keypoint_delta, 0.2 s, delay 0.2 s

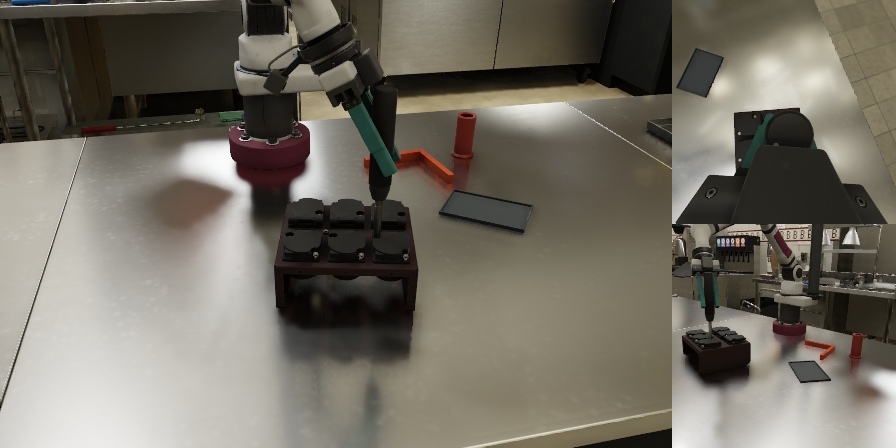R 70 323 712, 48 87 -11, -20 -2 -98, 30. Camera 531, 0 51 86, 100 -1 0

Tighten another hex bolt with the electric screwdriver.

R500488500495500472506501529
